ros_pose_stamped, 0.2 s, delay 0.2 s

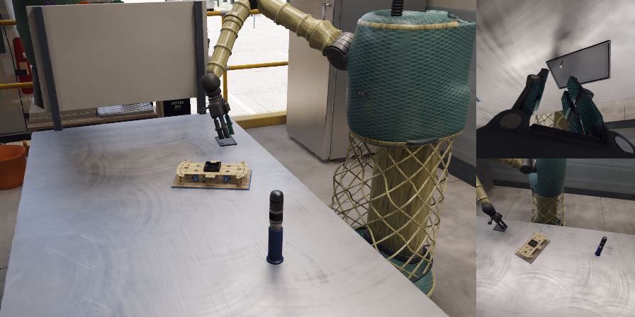R 520 -472 57, -16 25 -96, -84 -54 0, 36. Base. Camera 1559 1131 750, -52 -76 -39, -82 57 -1
pose: {position: {x: 0.5201, y: -0.4722, z: 0.0574}, orientation: {x: -0.868, y: 0.473, z: 0.131, w: 0.072}}
gripper: {position: 0.0361}
base: {forward: 0.0000, left: 0.0000, turn_left: 0.000}

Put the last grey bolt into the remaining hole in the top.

pose: {position: {x: 0.5198, y: -0.4715, z: 0.0508}, orientation: {x: -0.868, y: 0.474, z: 0.129, w: 0.069}}
base: {forward: -0.0002, left: 0.0000, turn_left: -0.001}
